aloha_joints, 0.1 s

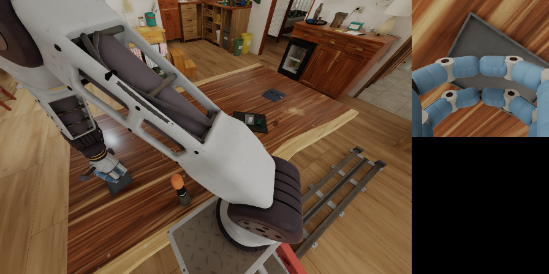R joints -35 45 106 16 29 -21, 707 337 805, -7 10 -99, 73 68 2, 0, tips 19 -7 130, 18 7 130, -18 8 131, -18 -9 131. Torso joints 417. Base. Head -34 50. Camera 273 147 1383, 53 -36 -77, -56 -83 0
[-0.606, 0.792, 1.853, 0.271, 0.513, -0.374, 0.00, 0.019, -0.007, 0.130, 0.018, 0.007, 0.130, -0.018, 0.008, 0.131, -0.018, -0.009, 0.131, 0.417, 0.000, 0.000, 0.000, -0.595, 0.873]

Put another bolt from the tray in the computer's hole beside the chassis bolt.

[-0.606, 0.792, 1.853, 0.270, 0.512, -0.373, 0.00, 0.019, -0.007, 0.130, 0.018, 0.006, 0.130, -0.018, 0.004, 0.129, -0.018, -0.005, 0.129, 0.417, 0.001, 0.013, 0.000, -0.594, 0.873]
